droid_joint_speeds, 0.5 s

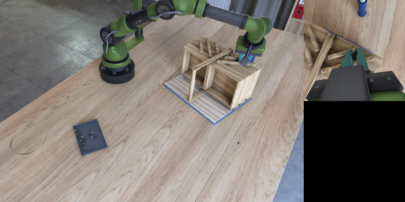R joints -3 50 15 50 -15 103 -131, 517 192 946, -18 46 -87, 94 34 -2, 17. Camera 708 -728 1533, -41 59 -69, 82 57 1

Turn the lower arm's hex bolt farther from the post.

[-0.03, -0.02, -0.02, 0.00, -0.04, 0.00, 0.03, 0.88]
